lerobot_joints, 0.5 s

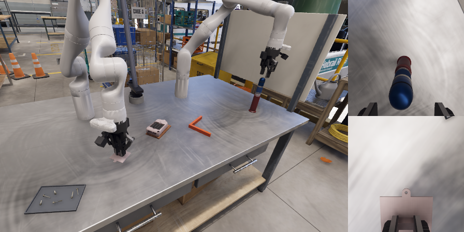R joints 21 37 20 102 -17 43 -45, 521 -267 83, 1 0 -100, -80 -61 -1, 17. L joints -59 36 -42 74 23 79 139, 472 634 264, 0 0 -100, 87 -50 0, 63. Camera 1053 -381 554, -71 47 -52, 52 85 6
{"right_j1.pos": 21.1, "right_j2.pos": 37.4, "right_j3.pos": 20.1, "right_j4.pos": 101.8, "right_j5.pos": -17.2, "right_j6.pos": 43.2, "right_j7.pos": -44.9, "right_grip.pos": 20, "left_j1.pos": -59.2, "left_j2.pos": 35.7, "left_j3.pos": -41.9, "left_j4.pos": 73.6, "left_j5.pos": 23.4, "left_j6.pos": 79.1, "left_j7.pos": 138.5, "left_grip.pos": 73}

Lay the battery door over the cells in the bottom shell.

{"right_j1.pos": 41.9, "right_j2.pos": 31.6, "right_j3.pos": 25.6, "right_j4.pos": 106.4, "right_j5.pos": -12.6, "right_j6.pos": 44.3, "right_j7.pos": -65.7, "right_grip.pos": 11, "left_j1.pos": -59.2, "left_j2.pos": 35.7, "left_j3.pos": -41.9, "left_j4.pos": 73.6, "left_j5.pos": 23.4, "left_j6.pos": 79.1, "left_j7.pos": 138.5, "left_grip.pos": 73}
